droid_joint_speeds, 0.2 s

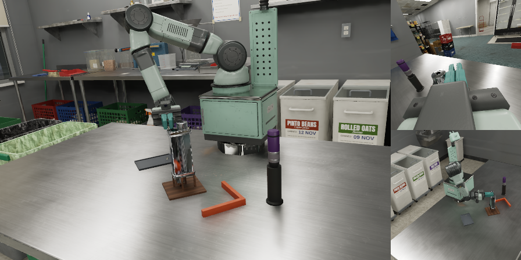R joints 54 59 20 137 -76 -74 -18, 414 -56 220, 80 60 -3, 60 -80 0, 6. Camera 1164 505 480, -81 -50 -29, -50 86 -9

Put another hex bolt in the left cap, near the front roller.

[0.00, 0.01, 0.00, 0.00, 0.00, 0.00, -0.01, 1.00]
